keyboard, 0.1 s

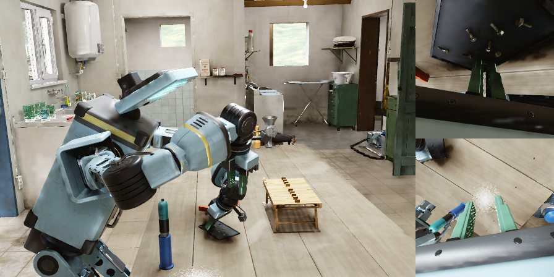R 70 352 1050, -1 94 33, 65 26 -72, 32. L -14 637 1432, -45 82 36, -61 0 -79, 6. Base. Camera 1416, -1 20 98, 100 3 0

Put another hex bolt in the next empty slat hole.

L> r3 x6
